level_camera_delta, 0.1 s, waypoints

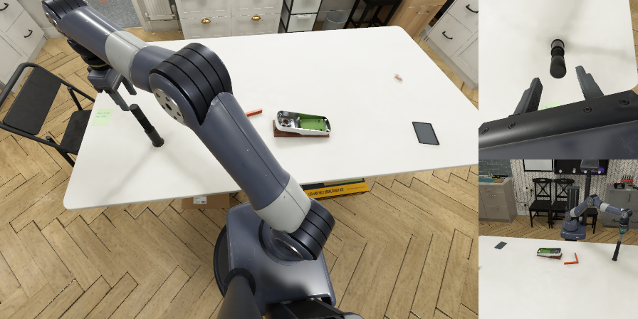R -340 429 437, -1 100 0, -6 0 -100, 56. Base. Camera 676, 0 88 47, 100 0 0

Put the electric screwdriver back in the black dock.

R500491500501500499500 B500500500
